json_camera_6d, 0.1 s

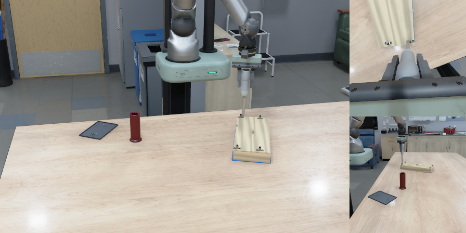R 279 -128 1792, 0 92 38, -98 -7 16, 35. Base. Camera 771, 0 -92 -39
{"arm": {"position": [0.279, -0.128, 1.792], "rotation": [-0.176, 0.379, -0.909, -0.984, -0.070, 0.162], "gripper": 0.035}, "base": [0.000, 0.000, 0.000]}

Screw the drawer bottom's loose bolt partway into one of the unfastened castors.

{"arm": {"position": [0.285, -0.126, 1.791], "rotation": [-0.176, 0.380, -0.908, -0.984, -0.105, 0.146], "gripper": 0.025}, "base": [0.000, 0.000, 0.000]}
